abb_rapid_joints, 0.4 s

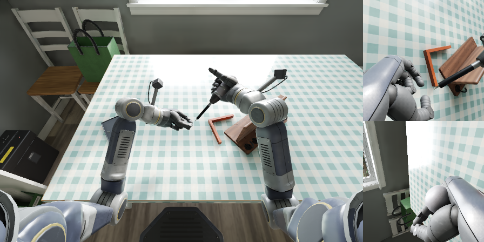R joints 39 25 -44 117 30 -60 134, 563 -112 272, 65 73 21, 59 -30 -75, 0, tips 16 21 124, 21 27 114, 6 42 76, -10 38 74, -22 37 73. L joints 3 22 -17 104 48 -92 67, 430 -43 137, -33 -88 -35, -80 6 60, 7, tips 18 -31 106, 18 -63 108, 6 -44 74, -10 -41 64, -22 -41 58. Torso joints 504. Base. Head 0 53. Camera 108 0 597, 60 0 -80, 0 -100 0
T_ROB_R: MoveAbsJ [39.1,25.2,-43.8,117.0,30.3,-59.7,134.5], vmax, fine, tool0;
T_ROB_R: g_MoveTo 0.0;
T_ROB_R: Set_thumb [15.7,21.3,123.9];
T_ROB_R: Set_index [21.4,26.8,113.7];
T_ROB_R: Set_middle [5.8,42.1,75.8];
T_ROB_R: Set_ring [-9.7,37.8,74.3];
T_ROB_R: Set_little [-22.1,36.7,73.0];
T_ROB_L: MoveAbsJ [3.4,22.0,-16.6,104.1,47.8,-91.5,66.8], vmax, fine, tool0;
T_ROB_L: g_MoveTo 7.4;
T_ROB_L: Set_thumb [17.6,-30.9,106.5];
T_ROB_L: Set_index [18.1,-63.2,108.2];
T_ROB_L: Set_middle [6.0,-43.5,73.9];
T_ROB_L: Set_ring [-10.2,-41.5,63.7];
T_ROB_L: Set_little [-21.7,-40.7,57.9];
Set_torso [504.5];
Set_base [0.0,0.0,0.0];
Set_head [0.0,53.0];

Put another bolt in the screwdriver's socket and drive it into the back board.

T_ROB_R: MoveAbsJ [49.6,26.2,-42.1,118.6,45.0,-63.8,121.5], vmax, fine, tool0;
T_ROB_R: Set_thumb [22.8,46.5,116.9];
T_ROB_R: Set_index [25.3,11.7,99.7];
T_ROB_R: Set_middle [5.8,42.6,72.8];
T_ROB_R: Set_ring [-9.9,40.1,66.3];
T_ROB_R: Set_little [-21.1,39.3,59.6];
T_ROB_L: MoveAbsJ [11.3,21.3,-15.0,104.6,46.6,-99.9,53.5], vmax, fine, tool0;
T_ROB_L: g_MoveTo 6.8;
T_ROB_L: Set_thumb [17.6,-31.9,106.5];
T_ROB_L: Set_index [18.2,-63.3,108.1];
T_ROB_L: Set_middle [6.0,-43.6,74.4];
T_ROB_L: Set_ring [-10.2,-40.4,65.3];
T_ROB_L: Set_little [-21.2,-39.3,59.0];
